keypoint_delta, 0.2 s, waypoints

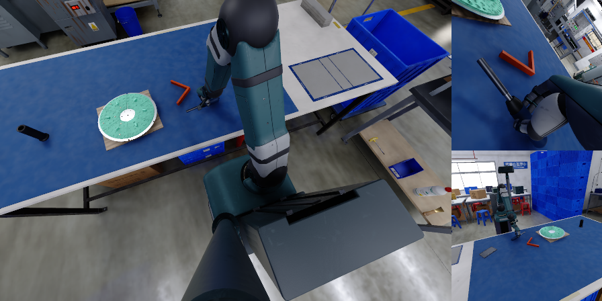R -107 674 543, 9 99 7, -59 0 81, 24, tips 16 29 123, 21 68 125, 4 68 125. Base. Camera 716, 0 93 36, 100 0 0

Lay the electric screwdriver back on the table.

R501506500491500512508500488t503525491i499484494m500493498 B500500500
